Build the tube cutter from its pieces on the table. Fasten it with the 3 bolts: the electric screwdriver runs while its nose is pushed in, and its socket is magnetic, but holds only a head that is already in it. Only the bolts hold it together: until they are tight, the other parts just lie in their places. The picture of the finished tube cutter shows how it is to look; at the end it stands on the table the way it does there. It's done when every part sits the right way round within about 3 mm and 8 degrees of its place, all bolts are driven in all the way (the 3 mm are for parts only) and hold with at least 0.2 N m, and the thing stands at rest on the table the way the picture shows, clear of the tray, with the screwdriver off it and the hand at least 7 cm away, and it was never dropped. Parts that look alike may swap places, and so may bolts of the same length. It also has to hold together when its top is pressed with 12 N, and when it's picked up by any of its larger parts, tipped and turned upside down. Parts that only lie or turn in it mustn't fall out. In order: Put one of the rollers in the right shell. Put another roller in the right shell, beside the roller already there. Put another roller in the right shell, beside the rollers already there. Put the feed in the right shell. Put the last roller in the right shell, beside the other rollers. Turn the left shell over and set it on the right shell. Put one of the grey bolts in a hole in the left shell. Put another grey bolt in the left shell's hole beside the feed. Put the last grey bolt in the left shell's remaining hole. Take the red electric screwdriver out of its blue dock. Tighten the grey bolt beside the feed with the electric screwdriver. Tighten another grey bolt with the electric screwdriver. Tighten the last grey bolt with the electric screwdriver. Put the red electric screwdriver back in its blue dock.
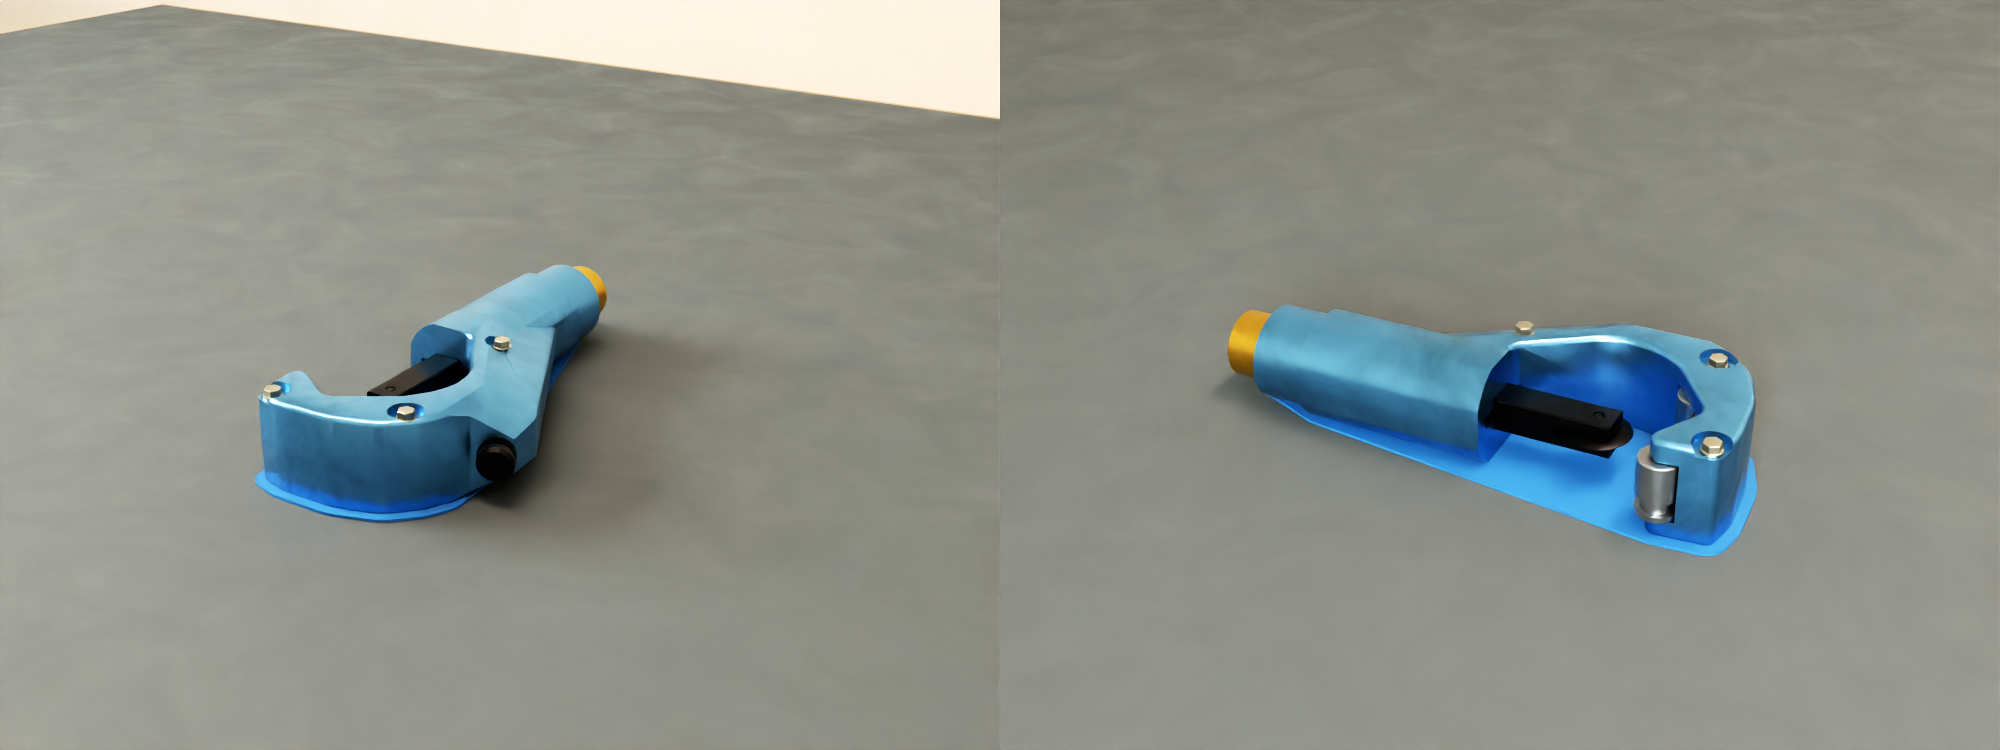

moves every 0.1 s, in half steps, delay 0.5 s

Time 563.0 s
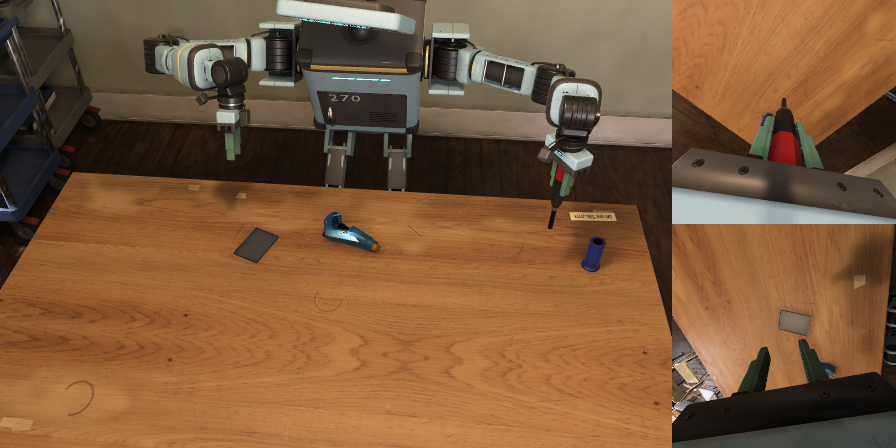C544 R425787612496594466514534593040e372752682 L618780562501600500460500592027e629753631

L397516497e456502474
Re500498500 L399508504
L403510516e465502481
L403510524
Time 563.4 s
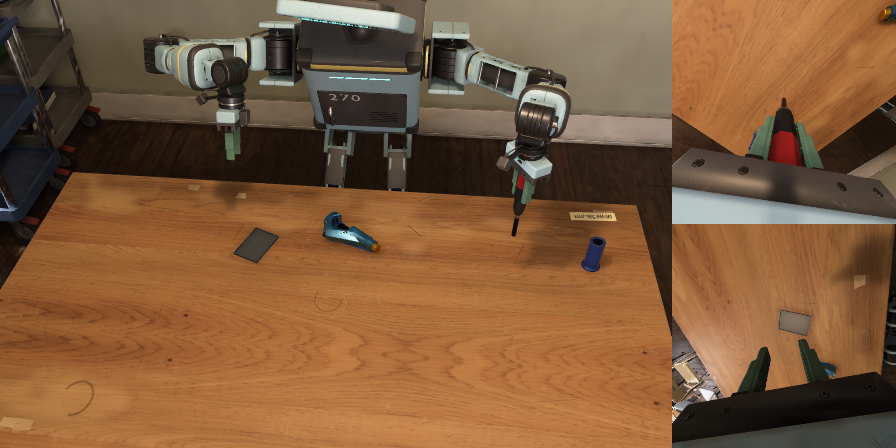C544 R425787611496594466514534593040e372751682 L598782559500600500460500592027e623754626

L405528536
L407518544e477506488
L412520547
L410520549
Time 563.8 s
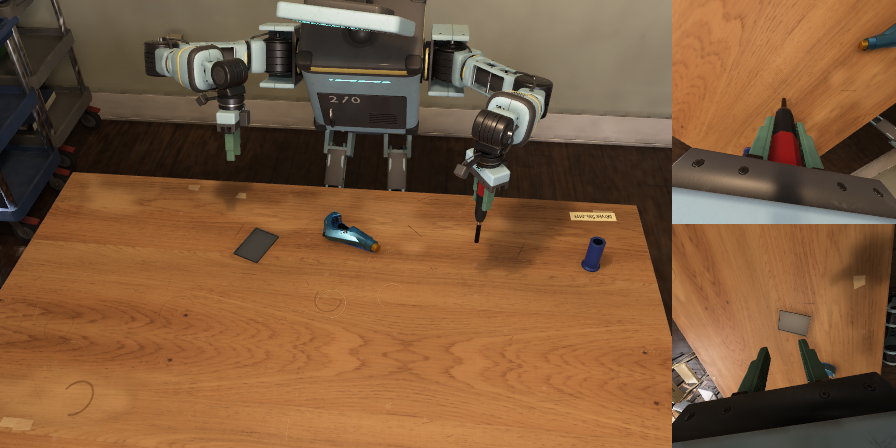C544 R425786611496594466514534593040e372752681 L572784558500600499460501592027e612753619

L412522547e464504485
L412518547
L412518549
L410518549
